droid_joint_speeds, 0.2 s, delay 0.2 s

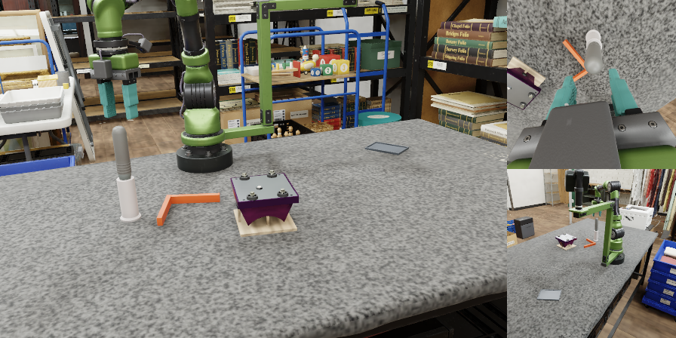R joints 20 11 -21 94 -23 91 -24, 304 -242 251, 0 0 -100, -70 -71 0, 50. Camera 1345 -289 467, -89 29 -34, 33 94 -4

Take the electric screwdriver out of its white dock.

[0.00, 0.00, 0.00, -0.01, 0.00, 0.00, -0.01, 0.47]
